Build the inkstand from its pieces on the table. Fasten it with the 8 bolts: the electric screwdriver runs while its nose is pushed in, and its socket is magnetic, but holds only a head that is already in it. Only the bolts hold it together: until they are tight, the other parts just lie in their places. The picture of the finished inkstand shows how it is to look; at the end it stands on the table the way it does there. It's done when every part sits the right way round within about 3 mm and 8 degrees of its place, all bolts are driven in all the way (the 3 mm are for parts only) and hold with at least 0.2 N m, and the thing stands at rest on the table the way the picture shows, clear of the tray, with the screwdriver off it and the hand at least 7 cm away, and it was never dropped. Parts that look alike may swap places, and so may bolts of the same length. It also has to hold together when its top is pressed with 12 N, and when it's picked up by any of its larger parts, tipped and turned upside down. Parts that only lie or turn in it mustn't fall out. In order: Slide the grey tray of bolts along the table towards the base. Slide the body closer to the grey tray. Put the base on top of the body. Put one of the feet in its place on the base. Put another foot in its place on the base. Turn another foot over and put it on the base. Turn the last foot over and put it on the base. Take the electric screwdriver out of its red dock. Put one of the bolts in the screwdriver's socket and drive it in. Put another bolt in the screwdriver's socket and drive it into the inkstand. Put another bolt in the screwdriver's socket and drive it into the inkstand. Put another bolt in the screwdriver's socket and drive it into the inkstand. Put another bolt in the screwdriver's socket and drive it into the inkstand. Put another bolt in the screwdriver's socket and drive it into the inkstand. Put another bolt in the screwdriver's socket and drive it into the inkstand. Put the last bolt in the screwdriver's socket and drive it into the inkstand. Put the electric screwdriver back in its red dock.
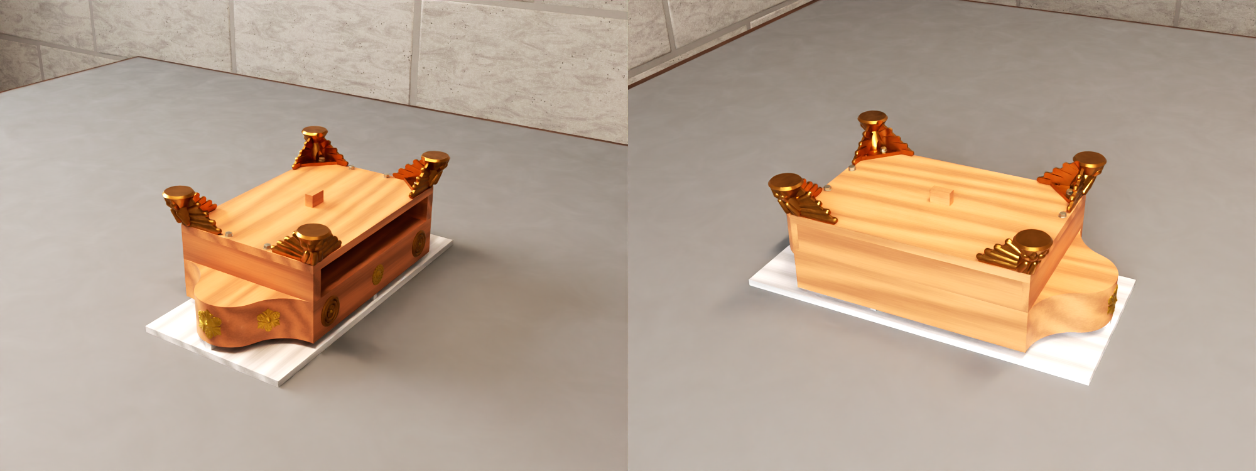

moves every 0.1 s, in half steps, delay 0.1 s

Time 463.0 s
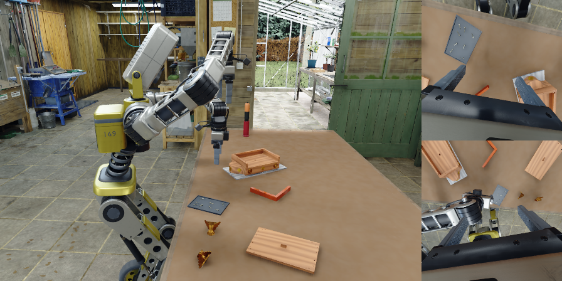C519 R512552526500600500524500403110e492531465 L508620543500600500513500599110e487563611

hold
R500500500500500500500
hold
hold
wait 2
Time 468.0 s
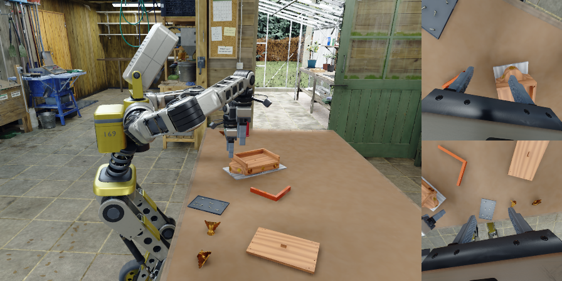C519 R528586497499600501499501400070e483547443 L524624570500600500493500600078e483566630

R537574435498516500500 L539510569500486500500
R537578435498516500493 L539512567500486500494
R537576435500516500500 L539510567500486500500
R537574435500516498492 L539510567502486500494e493500515
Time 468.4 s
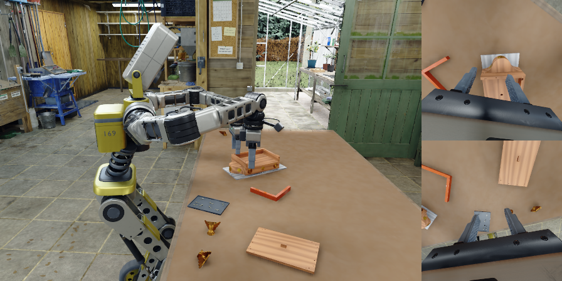C519 R537602483499600500487500401055e481554438 L532626585500600500482500598065e481568636

R537576435500516498500 L537510567502484500500
R537576435500516500493 L537512565500484498493
R537578435500516500500 L537512567500486498500
R538574439500516498492 L537508567500486500495
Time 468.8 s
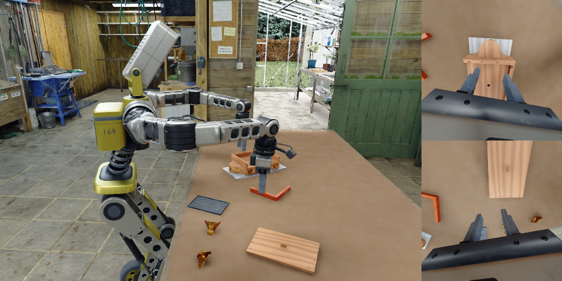C519 R545619469499600500475500403040e481559437 L540628599500600500471500596052e480569638

R537574437500516498500 L535508564500486500500
R537572437500516500500 L534510556500488500500
R534566445500514500500 L530508546502490500500
R531556456498512498493 L523506536502492500495
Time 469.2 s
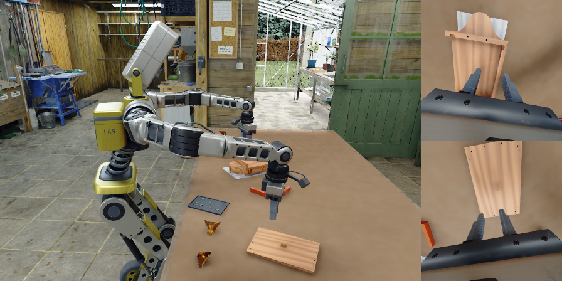C519 R553635455499600500463500407032e485564439 L548630613499600500462500592047e480571638

R524540466498510498500 L514504529500494498500
R514526477500506498500 L510504521500496498500
R507512487
L502500502
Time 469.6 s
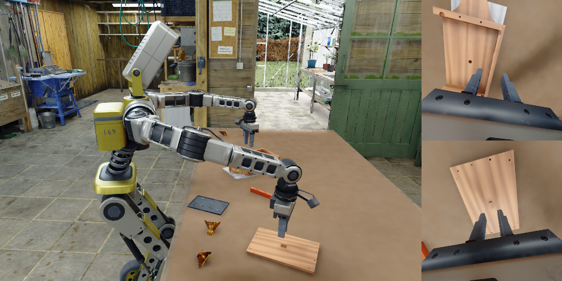C519 R558645447500600500457500410025e489568443 L551632620500600500457500590042e481572636

hold
hold
hold
hold
hold
